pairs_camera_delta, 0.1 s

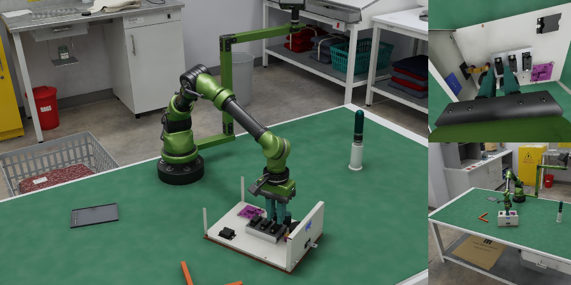R 173 208 1361, 5 88 46, -81 -23 54, 21. Camera 905, -4 -89 -46

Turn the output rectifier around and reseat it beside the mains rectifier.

position x=+0 y=+0 z=+0 rotation rx=-0.1 ry=-0.1 rz=+0.0 grip=+19
